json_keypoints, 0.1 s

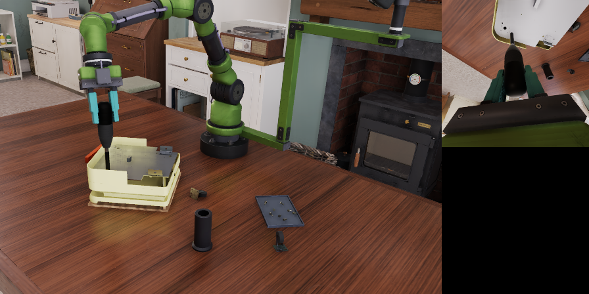R 498 31 1003, 14 32 -94, -92 39 0, 37. Camera 1057 870 1362, -70 -59 -40, -66 75 5
{"arm": {"points": [481.1, -7.4, 1115.6, 524.0, 20.4, 1003.4, 471.9, 42.3, 1003.1]}}

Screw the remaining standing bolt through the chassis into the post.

{"arm": {"points": [480.9, -7.3, 1111.2, 519.5, 22.3, 999.0, 476.3, 40.4, 998.7]}}
